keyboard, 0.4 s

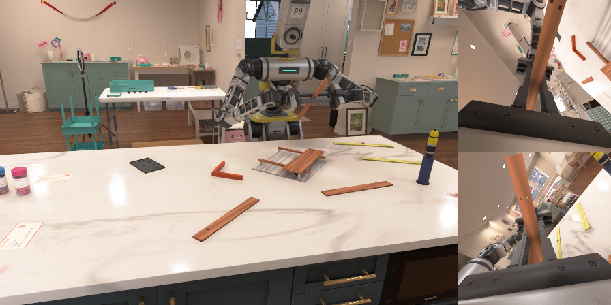R 381 270 1504, 97 0 24, 18 70 -69, 23. L 404 269 1509, -97 0 -25, 18 71 -68, 23. Base. Camera 559, 1 34 94, 100 -2 0

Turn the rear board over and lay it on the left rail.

R> w1 x10 L> x9
